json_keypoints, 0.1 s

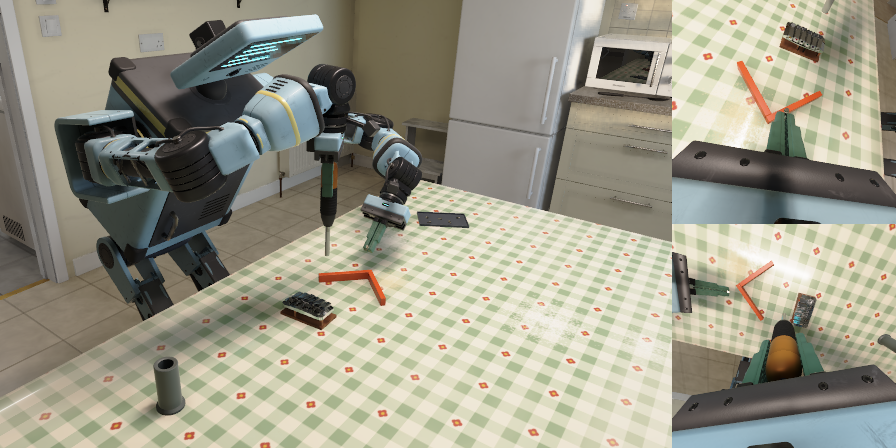R 493 -20 1036, 0 0 -100, 50 -87 0, 34. L 497 150 835, 2 -72 -69, -99 -11 10, 2. Base. Camera 1109 -866 1429, -52 74 -41, 81 59 3
{"right": {"points": [492.9, -19.8, 1156.3, 479.2, 3.5, 1036.3, 506.2, -43.5, 1036.3]}, "left": {"points": [494.7, 236.7, 917.8, 485.9, 148.7, 836.0, 507.2, 151.2, 833.8]}, "base": [0.0, 0.0, 0.000]}

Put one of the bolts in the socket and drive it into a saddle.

{"right": {"points": [492.8, -19.8, 1157.2, 487.6, -11.4, 1037.2, 497.5, -28.7, 1037.2]}, "left": {"points": [487.2, 194.4, 907.6, 482.1, 96.3, 837.9, 502.2, 98.0, 836.9]}, "base": [0.0, -0.2, 0.000]}
